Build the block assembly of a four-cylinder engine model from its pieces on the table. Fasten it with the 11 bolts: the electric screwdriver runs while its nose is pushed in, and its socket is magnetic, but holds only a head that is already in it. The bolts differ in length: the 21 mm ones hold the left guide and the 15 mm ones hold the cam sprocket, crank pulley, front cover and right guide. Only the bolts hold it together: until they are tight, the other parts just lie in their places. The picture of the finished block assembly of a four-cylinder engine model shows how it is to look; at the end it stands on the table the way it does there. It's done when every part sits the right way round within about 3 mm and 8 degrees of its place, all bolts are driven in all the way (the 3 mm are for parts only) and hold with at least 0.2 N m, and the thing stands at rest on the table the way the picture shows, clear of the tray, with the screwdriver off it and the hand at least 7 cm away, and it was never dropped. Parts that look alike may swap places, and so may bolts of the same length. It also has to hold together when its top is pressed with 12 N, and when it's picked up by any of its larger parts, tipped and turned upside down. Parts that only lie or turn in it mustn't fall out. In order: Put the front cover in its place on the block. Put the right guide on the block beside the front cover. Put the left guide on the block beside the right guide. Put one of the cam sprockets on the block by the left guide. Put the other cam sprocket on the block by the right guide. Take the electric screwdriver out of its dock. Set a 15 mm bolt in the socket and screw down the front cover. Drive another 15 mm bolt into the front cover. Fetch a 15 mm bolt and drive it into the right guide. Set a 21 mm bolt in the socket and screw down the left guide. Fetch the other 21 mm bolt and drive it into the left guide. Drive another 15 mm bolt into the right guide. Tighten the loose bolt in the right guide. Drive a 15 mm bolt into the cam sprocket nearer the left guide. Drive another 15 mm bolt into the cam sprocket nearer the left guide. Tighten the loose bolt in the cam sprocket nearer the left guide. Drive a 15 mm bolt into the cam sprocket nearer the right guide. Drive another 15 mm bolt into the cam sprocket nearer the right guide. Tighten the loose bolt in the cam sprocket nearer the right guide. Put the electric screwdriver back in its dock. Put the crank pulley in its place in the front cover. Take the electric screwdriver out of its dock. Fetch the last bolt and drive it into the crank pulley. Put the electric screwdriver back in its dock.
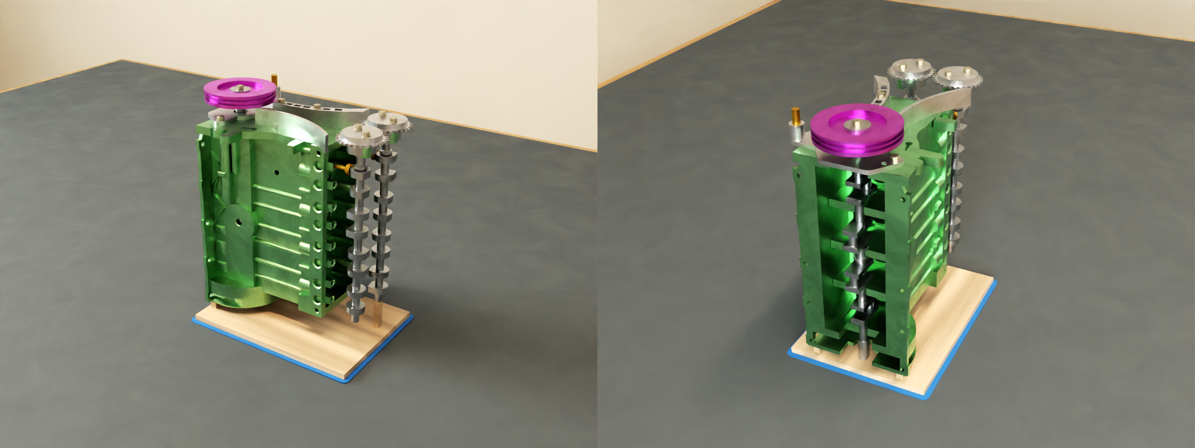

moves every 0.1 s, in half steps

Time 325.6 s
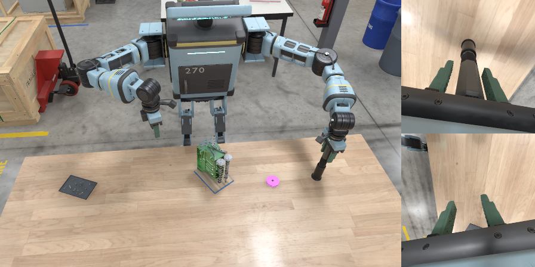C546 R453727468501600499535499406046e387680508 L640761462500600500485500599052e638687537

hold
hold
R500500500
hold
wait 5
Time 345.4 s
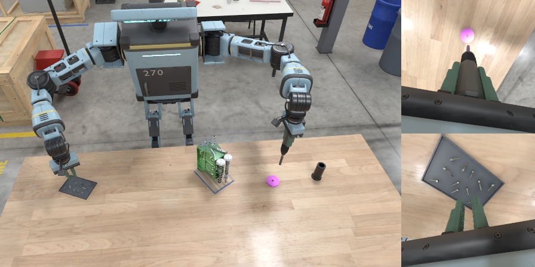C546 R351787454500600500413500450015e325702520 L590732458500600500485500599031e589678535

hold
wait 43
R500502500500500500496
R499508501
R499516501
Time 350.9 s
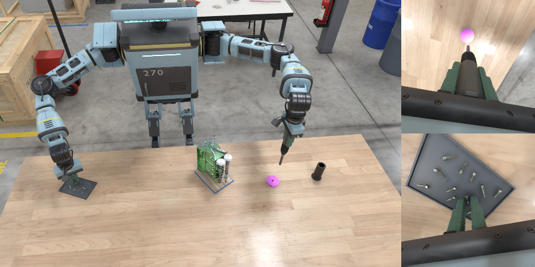C546 R351799455499600500413499451011e327707518 L590732458500600500485500599031e589678535

hold
hold
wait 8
R500500500500500500489
hold
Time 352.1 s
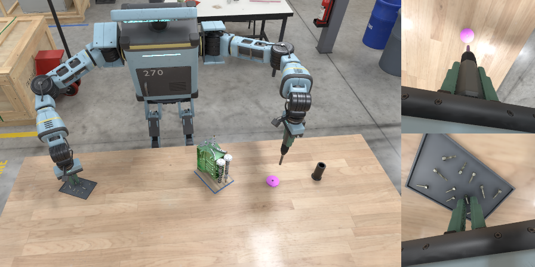C546 R351799455499600500413499451003e327707518 L590732458500600500485500599031e589678535

hold
hold
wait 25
R500494500 L494492500
R499488501 L486486501499498501500
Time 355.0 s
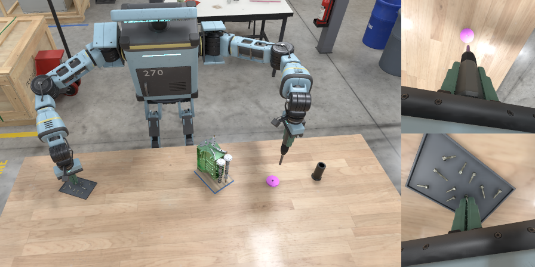C546 R351798455499600500413499451002e327707518 L589732458500600500485500599031e589678535

R504476501500500497500 L470472503497498506500
R517464502498496496500 L453458503496496507500
R538456503495492493500 L438444502495494509500
R560454506492486488500 L425440504495494512500
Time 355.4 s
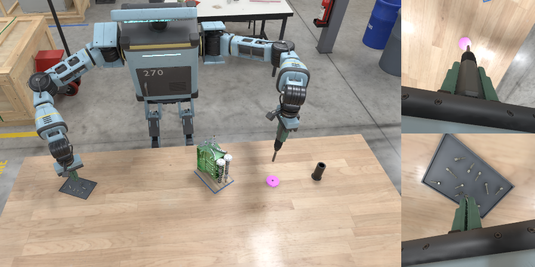C546 R355791455502600498414501449002e325704520 L580724458496600497482502598031e589675537

R580456508491482483500 L421440506496494513500
R592460509489480482500e494486503 L420442505496494513500
R598464509488478481500 L418448503496494516500e493480496
R599462507488478481500 L414452502496494516500
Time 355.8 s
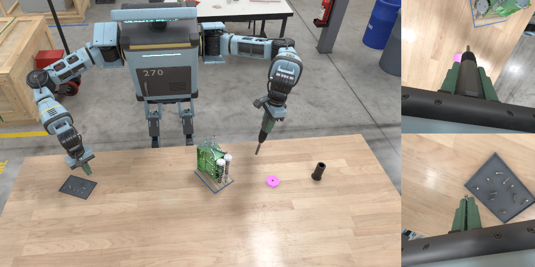C546 R374782457516598491423507436002e324701521 L563712459486599494477502597031e589672537

R601460509486478479500 L411454505499494516500
R600470513489478479500 L411466508502492515500
R597462510488478481500 L410462506502492515500
R598458512486478479500 L404462509502494515500e485482484
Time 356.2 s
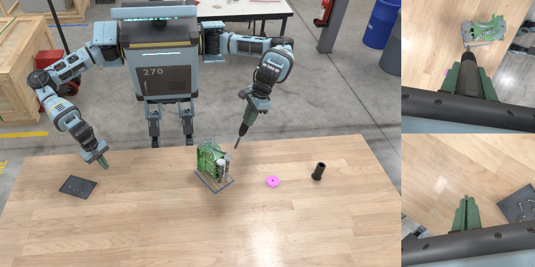C546 R395774459532594486436510424002e326701519 L543704461475597493471499596031e586669533

R597460513486478479500 L404470509503494517500
R600462513488478481500 L403476511506494517500
R601462512488478481500 L404480509508494515500
R601462512488478481500 L404486509509494514500e475488471
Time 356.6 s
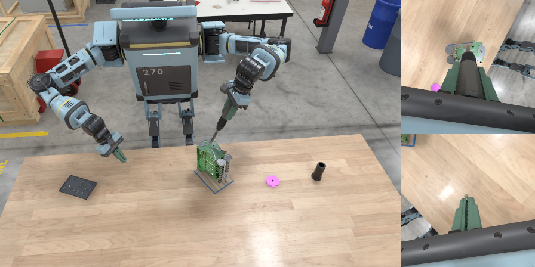C546 R414767462545588484449511415002e329703515 L525699462466594495468493594031e582667528

R599462510488478481500e528508466 L406492511509494514500
R598462512488478481500 L404500512512494514500
R599456510486478479500 L411504511512496514500
R600460516489478479500 L420516507512496511500
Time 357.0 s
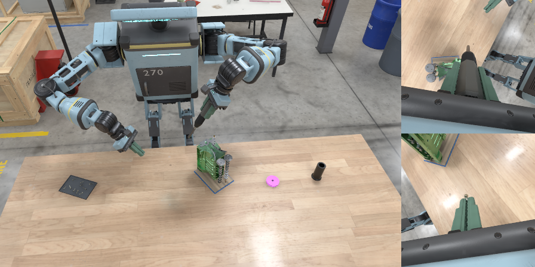C546 R438757464562577486468508406002e337706508 L502699465456590502465481592031e575666521

R598458512488478481500e543508466 L439514507509496508500
R597458510488478481500 L459510506
R590458509488480481500 L480504504502500504500
R580460511490484485500 L493500502
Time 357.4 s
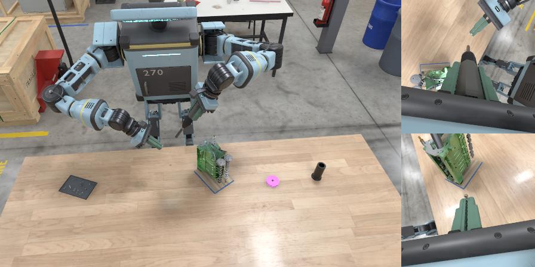C546 R459748467574566490484503401002e347708500 L492702466452588505464475590031e572667517

R563462509492488488500
R544466505495492493500
R526474502498496496500
R513482498
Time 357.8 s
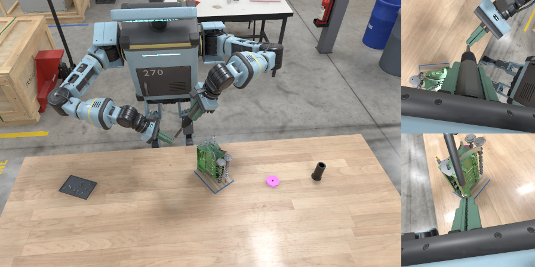C546 R469741468578562493491500400002e353708496 L492701466452587505465475590031e572667517

R504492498
hold
hold
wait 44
R500498500
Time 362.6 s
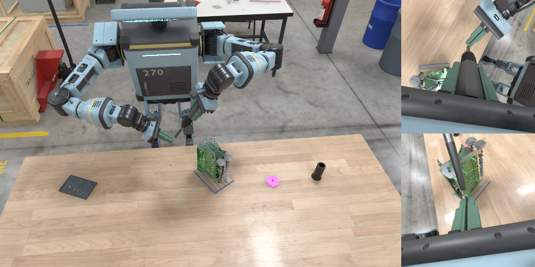C546 R470740468579561493491500400002e354708496 L492702466452587505465475590031e572667517

R504494501
R510486504
R509484502
R506488500
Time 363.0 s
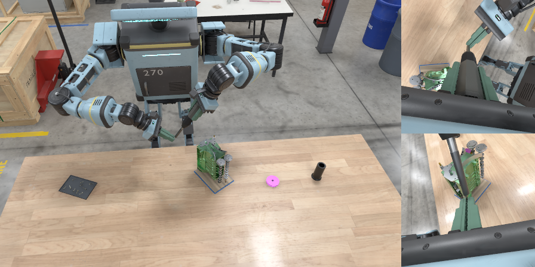C546 R471738468579561493491500400002e355707495 L492702466452587505465475590031e572667517

R501492501
R499492501
R501494499e500492497
R507500495
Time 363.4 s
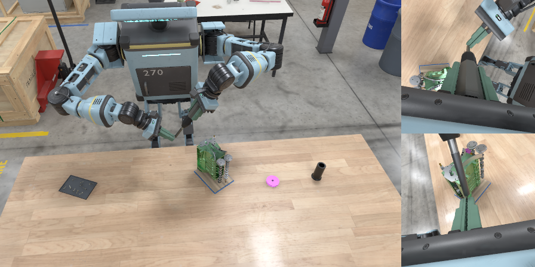C546 R471737468578562493491500400002e355706495 L492701466451587505465475590031e572667517

R506500500
R500496506
R496494504
R497494497
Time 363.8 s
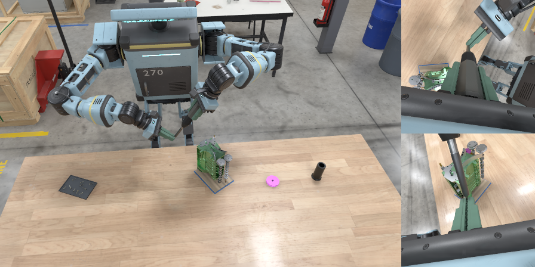C546 R471737469578562493491500400002e355706495 L492701466451587506465474590031e572667517

hold
R506496500
R509492502
R509488502
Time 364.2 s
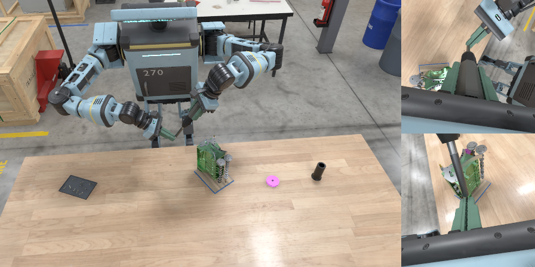C546 R472737468578562493491501400002e355706494 L492701466451587506465475590031e572667517

R507486501
R506488500
R506490500498500485500
R508488500496500469500
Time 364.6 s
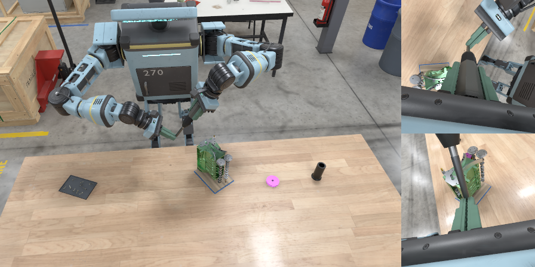C546 R473736468580559493491500400002e355706495 L492701466452587506465475590031e572667517

R506490500498500473500
R503490500499500486500
R500498500
R499506501
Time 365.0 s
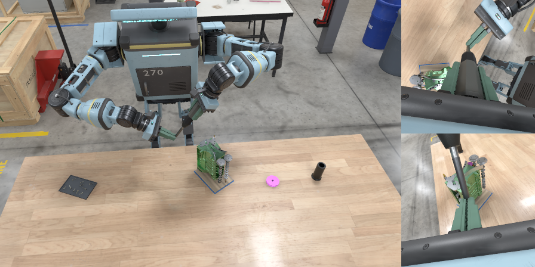C546 R473735468586550492490501400002e353710497 L492701466451587505465475590031e572667517

R497504500
hold
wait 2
R501500501
hold
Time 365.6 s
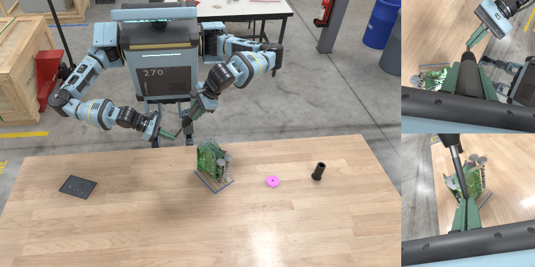C546 R473736468586550492490501400002e352711498 L492701466451587505465475590031e572667517

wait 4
R500498500
hold
hold
hold
R501500501499500499514
hold
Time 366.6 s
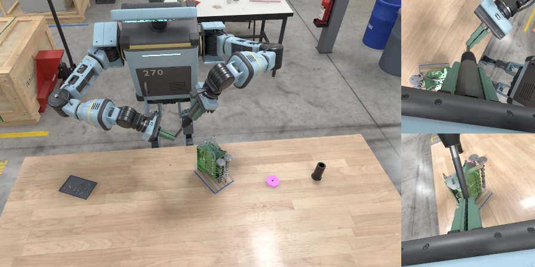C546 R473736468587549492490500400010e352711498 L492701466452587505465475590030e572667517

hold
hold
hold
hold
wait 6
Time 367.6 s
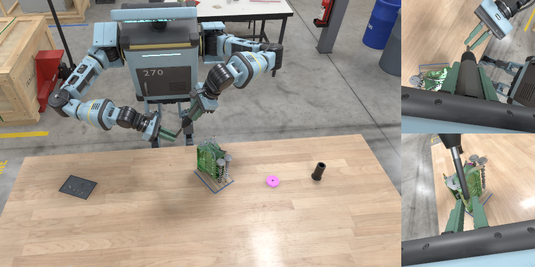C546 R473736468587549492490500400016e352711498 L492702466452587505465475590031e572667517

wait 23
R497498500 L503498503500500497500
R493494502 L509500505500500489500
R482494502500498500500 L516504512498500473500e489468500
R467496500499496504500e476488511 L525508520496500458500
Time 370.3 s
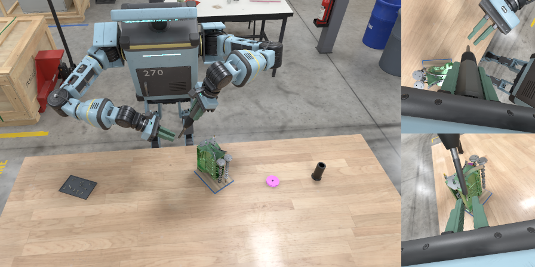C546 R471735468587549492491500400016e351711498 L494702467461592505462479590031e571664517

R447504495495490509500 L531512526495500449500
R433510490492484512500 L531512523494500451500
R420532489491478516500 L525526517497498459500
R416540485487474520500 L513526509498498476500
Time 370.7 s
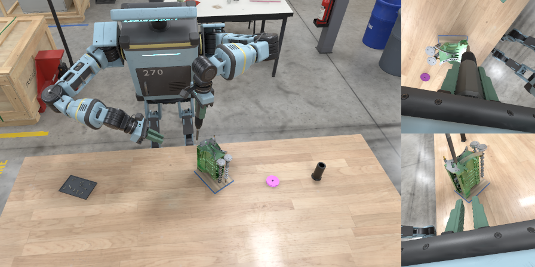C546 R457738466583556499502494400016e343709503 L500706472495600501458497591031e565656516

R410546482485472522500 L506524505498500487500
R410548479484470523500 L503518503
R410548479484470523500 L500510503
R410548477485470525500
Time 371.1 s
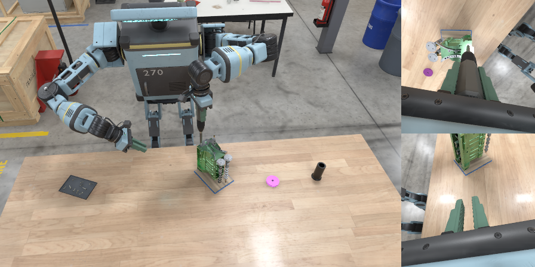C546 R438749462572569508525485404016e339709506 L501711473501600500458500591031e565656515

R409546478485470525500e492486503
R409544478484470523500
R404546477484470523500
R407546477485472525500
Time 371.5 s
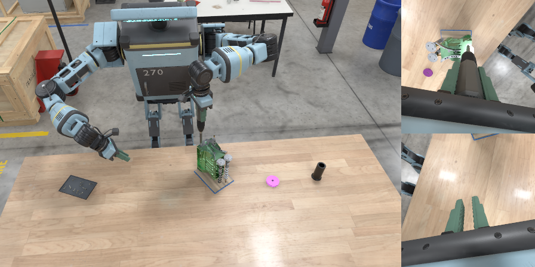C546 R418759457556582514549481415016e337707508 L501711473501600500458500591031e565656516

R407544477485472525500
R406544478485470525500
R406544478484470523500
R408544475484472523500
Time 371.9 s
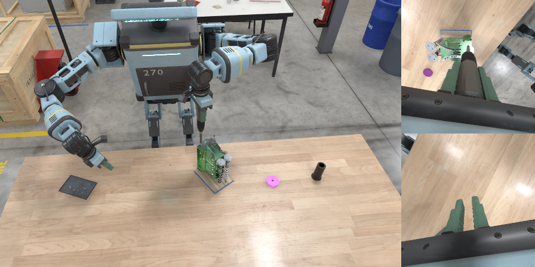C546 R398768452538591514569482430016e336706509 L501711473501600500458500591031e565656516

R406546473485472525500e497494500
R404546471485470525500
R401544471484470523500
R404544471484470523500
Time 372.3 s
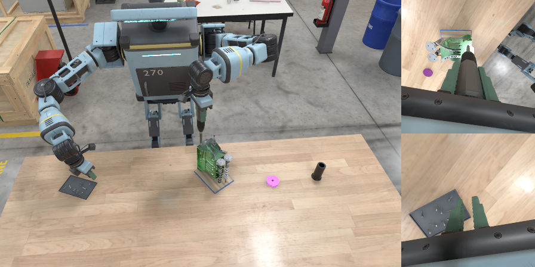C546 R377778446519598510585488449016e335706509 L501711473501600500458500591031e565657515

R410542474485472522500
R421534476487476520500
R436528481488480516500
R457518488492486512500
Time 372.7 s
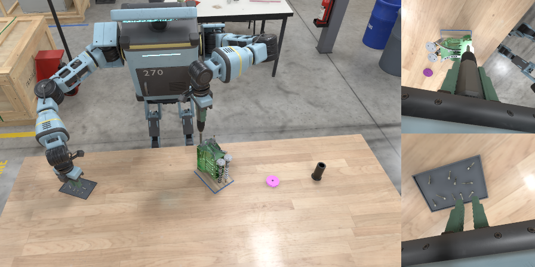C546 R360786441504600502594497466016e335707510 L501711473501600500458500591031e565657515

R476510494496494507500
R491502498497498503500
hold
R500500500
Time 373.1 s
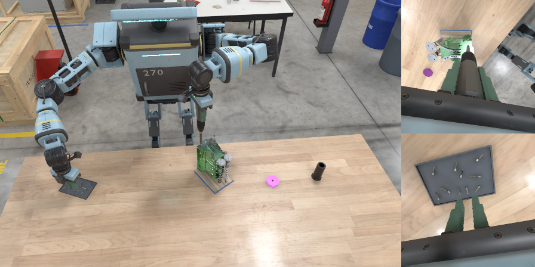C546 R356787440501600500595499469016e334707510 L501711473501600500458500591031e565657515

hold
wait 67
R500500500500500500492
R500506500 L500500500
R500512500500498500500 L501502499
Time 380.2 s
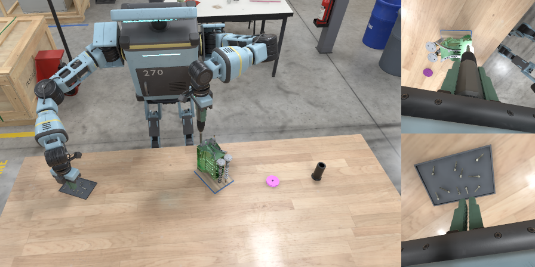C546 R356787440501600500595499469005e335707510 L501711473500600500458500591031e565657515

R500524500 L503506500
R497534500500498500500 L503508500
R497538500500496500500 L501506501
R497532500 L501502501
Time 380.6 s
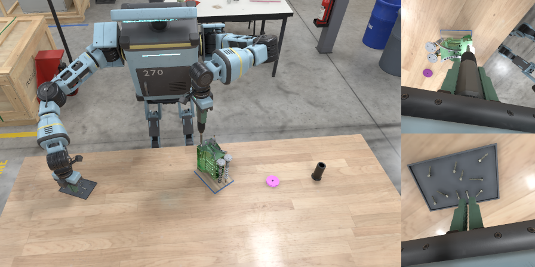C546 R356794440501600500596499471005e337710509 L501713472500600500458500591031e565658515

R500526500
R500520500 L500500500
R501514499
R500508497
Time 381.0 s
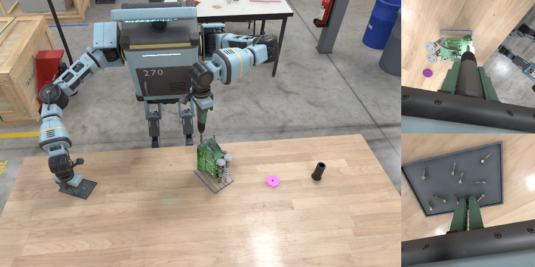C546 R356799440501600500596499471005e338713508 L501713473500600500458500591031e565658515

hold
hold
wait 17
R500500500500500500495
hold
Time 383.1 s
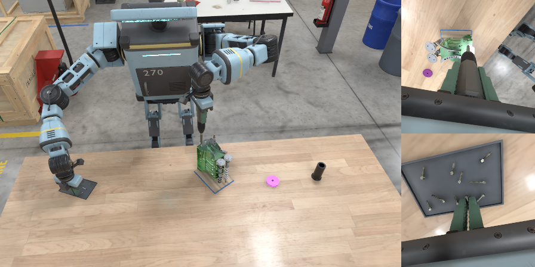C546 R356799440501600500596499471002e339713508 L501713473500600500458500591031e565658515

L499498501
L499494501
hold
L499494499
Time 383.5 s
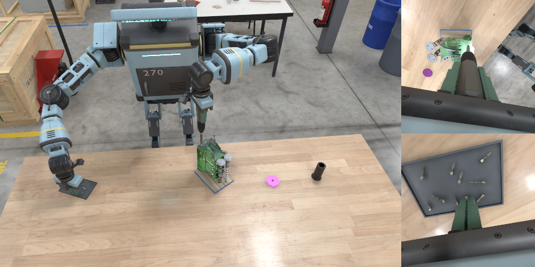C546 R356799440501600500596499472002e339713508 L501712473501600500458500591031e565657515

L500498500
L500500500
L500502500
L500502500
L500502500
